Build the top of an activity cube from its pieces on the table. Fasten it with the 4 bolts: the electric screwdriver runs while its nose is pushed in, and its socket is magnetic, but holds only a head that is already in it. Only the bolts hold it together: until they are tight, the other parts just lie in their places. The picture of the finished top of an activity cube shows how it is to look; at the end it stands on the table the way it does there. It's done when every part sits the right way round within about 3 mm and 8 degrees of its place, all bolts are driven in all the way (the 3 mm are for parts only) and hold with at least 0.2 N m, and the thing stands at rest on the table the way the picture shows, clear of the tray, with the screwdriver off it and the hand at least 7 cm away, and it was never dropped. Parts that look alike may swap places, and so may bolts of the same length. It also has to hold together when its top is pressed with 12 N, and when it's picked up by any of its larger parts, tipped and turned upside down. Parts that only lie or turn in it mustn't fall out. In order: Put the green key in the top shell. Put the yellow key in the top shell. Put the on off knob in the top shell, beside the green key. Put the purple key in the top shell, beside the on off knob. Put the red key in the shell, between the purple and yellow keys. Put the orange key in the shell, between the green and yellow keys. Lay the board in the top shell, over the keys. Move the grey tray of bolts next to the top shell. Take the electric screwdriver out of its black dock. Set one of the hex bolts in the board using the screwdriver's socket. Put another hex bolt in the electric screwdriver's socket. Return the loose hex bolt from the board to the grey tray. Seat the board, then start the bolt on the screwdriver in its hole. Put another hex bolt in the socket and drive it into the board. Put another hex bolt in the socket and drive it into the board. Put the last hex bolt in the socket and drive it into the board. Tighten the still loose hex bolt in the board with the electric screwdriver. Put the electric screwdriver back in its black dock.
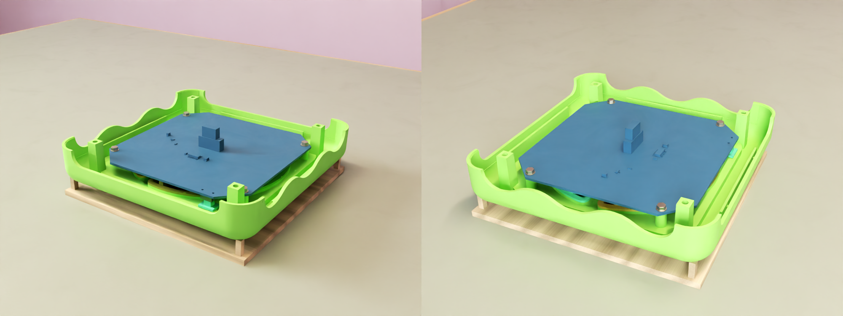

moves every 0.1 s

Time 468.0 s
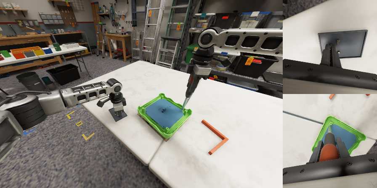C538 R564570344500600500485500401035e608514288 L471619343500600500467500594003e422553291 E494538

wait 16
R501502500
hold
hold
R500502500
hold
hold
hold
hold
hold
hold
hold
hold
hold
hold
hold
hold
hold
hold
R500501500
hold
hold
hold
hold
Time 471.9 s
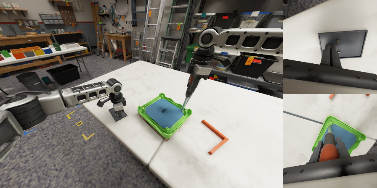C538 R564569344500600500485500401035e608514287 L471619343500600500467500594003e422553291 E494538

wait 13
R500500501
R500498501
R500496500
R500495500
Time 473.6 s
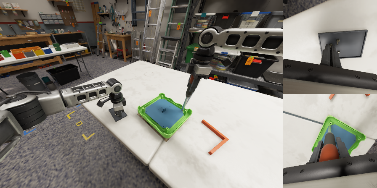C538 R564569344500600500486500401035e608514287 L471619343500600500467500594003e422553291 E494538

R500495501
R500495501
hold
hold
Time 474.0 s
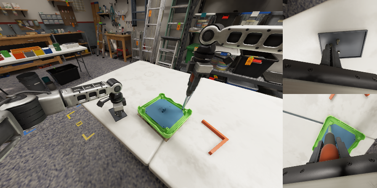C538 R564567344500600500486500401035e608513287 L471619343500600500467500594003e422553291 E494538

R500499500
hold
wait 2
R500500500
R501503500
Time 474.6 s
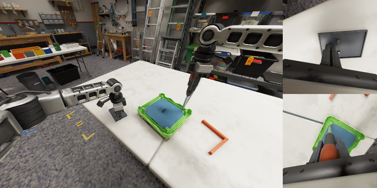C538 R564567344500600500486500401035e608513287 L471619343500600500467500594003e422553291 E494538

R501507500
R501508500
R501505500
R500504501
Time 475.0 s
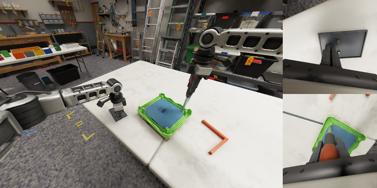C538 R564570344500600500485500401035e609514287 L471619343500600500467500594003e422553291 E494538

hold
hold
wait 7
R501503500
hold
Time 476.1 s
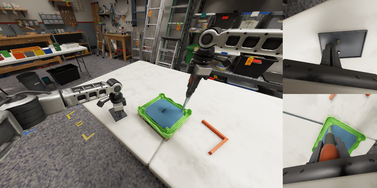C538 R564570344500600500486500401035e609514287 L471619343500600500467500594003e422553291 E494538

hold
hold
hold
hold
hold
R500502501
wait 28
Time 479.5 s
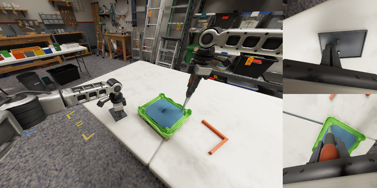C538 R564570344500600500485500401035e608514287 L471619343500600500467500594003e422553291 E494538

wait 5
R500502500
hold
hold
R501502501
hold
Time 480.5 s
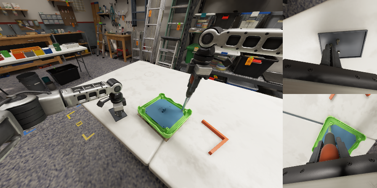C538 R564570344500600500486500401035e609514287 L471619343500600500467500594003e422553291 E494538

hold
R500502500
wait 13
R500501501
hold
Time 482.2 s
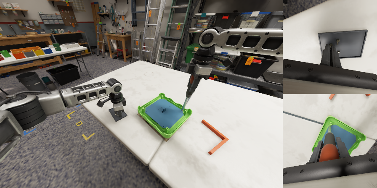C538 R564570344500600500485500401035e609514287 L471619343500600500467500594003e422553291 E494538

hold
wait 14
R500500500
R498500500
hold
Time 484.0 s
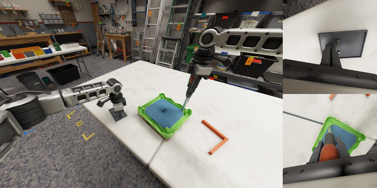C538 R564569344500600500485500401035e608514287 L471619343500600500467500594003e422553291 E494538

hold
R499499501500500500500
R498499501
R498499501
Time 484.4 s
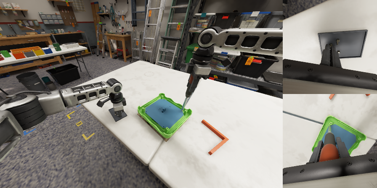C538 R563569344501600500485500401035e608514288 L471619343500600500467500594003e422553291 E494538

R498500501
R498500501
hold
R501499500
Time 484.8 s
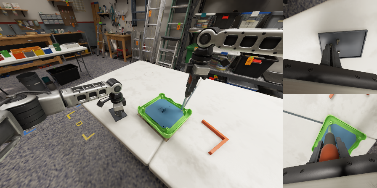C538 R563570344500600500485500401035e607514288 L471619343500600500467500594003e422553291 E494538

R503499500
R502499500
R500500500
R499501500
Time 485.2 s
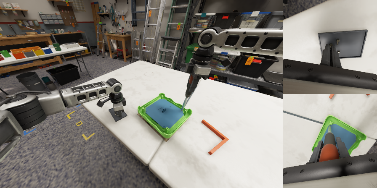C538 R563570344500600500485500401035e608514288 L471619343500600500467500594003e422553291 E494538

hold
hold
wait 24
R499500499
R498501499
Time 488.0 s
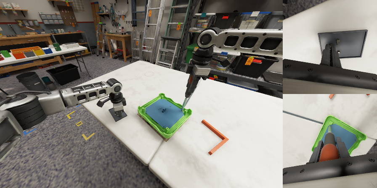C538 R563570344500600500485500401035e608514288 L471619343500600500467500594003e422553291 E494538

R499501499
R499502500
R499503500
hold
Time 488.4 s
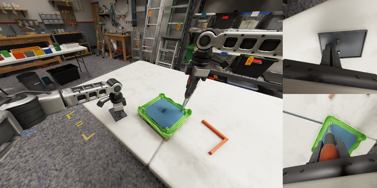C538 R563571344501600500485500401035e608515288 L471619343500600500467500594003e422553291 E494538

hold
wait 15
R501500500
hold
hold
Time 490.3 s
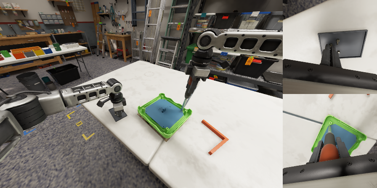C538 R563571344500600500485500401035e608515288 L471619343500600500467500594003e422553291 E494538

hold
R499500500
R498500500
R497500500
hold
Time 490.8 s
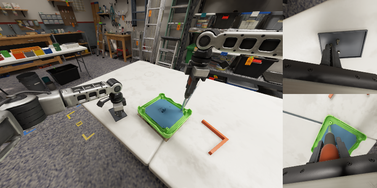C538 R562571344501600500485500401035e608515288 L471619343500600500467500594003e422553291 E494538

hold
R501500500
R502500501
hold
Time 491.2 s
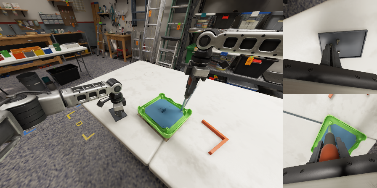C538 R563571344500600500485500401035e608515288 L471619343500600500467500594003e422553291 E494538

R500500501
hold
hold
hold
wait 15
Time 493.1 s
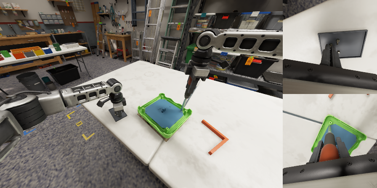C538 R563571344500600500485500401035e608515288 L471619343500600500467500594003e422553291 E494538

R499500501
R499500502
hold
hold
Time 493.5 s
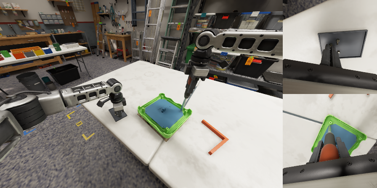C538 R562571344501600500485500401035e607515288 L471619343500600500467500594003e422553291 E494538

R500500499
hold
R501500498
R501500498
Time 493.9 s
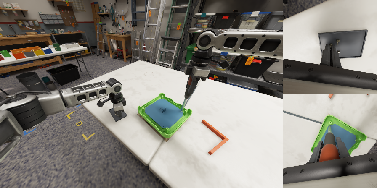C538 R563571344500600500485501401035e608515288 L471619343500600500467500594003e422553291 E494538

hold
hold
R500500502
R499500502
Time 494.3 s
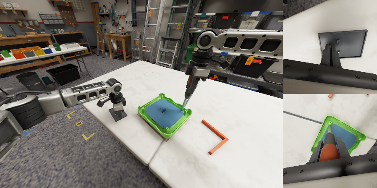C538 R563571344500600500485500401035e608515288 L471619343500600500467500594003e422553291 E494538

hold
R500501500
hold
hold
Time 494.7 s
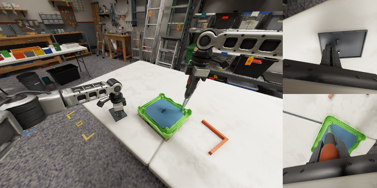C538 R563571344500600500485500401035e608515288 L471619343500600500467500594003e422553291 E494538

hold
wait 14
R500501502
R501500503
hold
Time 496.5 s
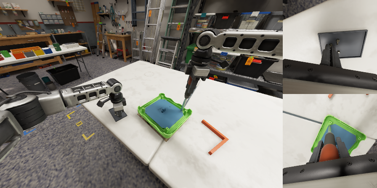C538 R563571344500600499485499401035e608515288 L471619343500600500467500594003e422553291 E494538

hold
R500500501
R500500500
R499500499
